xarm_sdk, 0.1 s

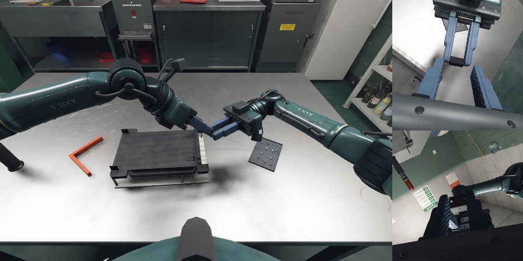R 473 -47 976, -50 86 -11, -85 -47 22, 23. L 464 -14 1011, 18 -67 -72, -86 -46 22, 40. Base. Head 0 44. Camera 112 0 1333, 72 0 -69, 0 -100 0
right.set_servo_cartesian([473.4, -46.8, 976.3, 116.9, 75.7, -123.5])
right.set_gripper_position(179)
left.set_servo_cartesian([464.4, -13.8, 1011.2, 163.0, -41.4, -50.3])
left.set_gripper_position(306)
base.move(0.0, 0.0, 0.0)
head.move(0.1, 43.9)

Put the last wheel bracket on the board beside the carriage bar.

right.set_servo_cartesian([473.4, -46.9, 976.5, 117.4, 75.8, -123.0])
right.set_gripper_position(157)
left.set_servo_cartesian([465.3, -20.7, 1004.6, 162.8, -41.5, -49.7])
left.set_gripper_position(283)
